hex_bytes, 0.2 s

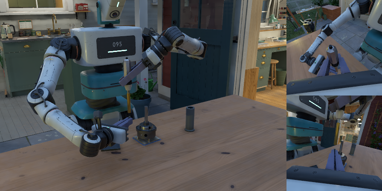R -65 430 1020, 43 6 90, 90 0 -43, 3. L -82 265 1029, -76 65 -3, -4 0 100, 30. Base. Camera 540, 0 30 95, 100 1 0

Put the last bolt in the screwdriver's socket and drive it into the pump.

800800800800800800F947EA7FC81C800800800FF0800800800
